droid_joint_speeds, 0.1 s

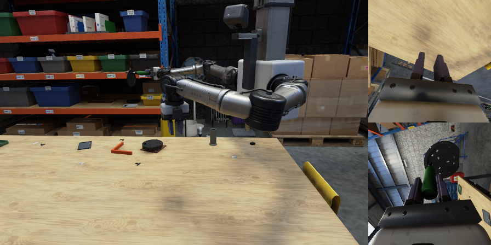R joints 18 96 -26 76 -8 -26 18, 487 -848 401, 75 -66 1, 2 0 -100, 30. L joints 90 43 -80 99 92 -100 147, 539 214 287, 0 0 -100, -100 0 0, 24. Torso joints 301. Base. Camera 737 1019 583, -26 -91 -31, -96 29 -3

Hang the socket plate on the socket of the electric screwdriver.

[0.00, 0.00, 0.00, 0.00, 0.00, 0.00, 0.00, 1.00, 0.00, 0.00, 0.00, 0.00, 0.00, 0.00, 0.00, 0.75, 0.000, 0.000, 0.000, 0.00]
